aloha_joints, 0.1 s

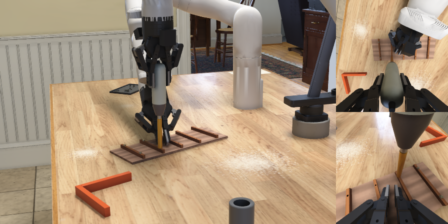R joints -21 68 -52 120 -10 0 96, 421 -11 32, 0 74 -68, 100 0 0, 10. L joints 26 29 -19 90 10 62 23, 435 39 201, 1 -1 -100, -94 -35 -1, 36. Camera 678 1230 450, -21 -94 -27, -97 22 -3
[0.446, 0.507, -0.325, 1.576, 0.181, 1.078, 0.394, 0.42, -0.360, 1.184, -0.915, 2.086, -0.170, 0.002, 1.680, 0.12]

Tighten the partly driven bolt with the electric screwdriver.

[0.439, 0.518, -0.328, 1.580, 0.177, 1.074, 0.408, 0.30, -0.353, 1.191, -0.904, 2.084, -0.169, -0.002, 1.681, 0.12]
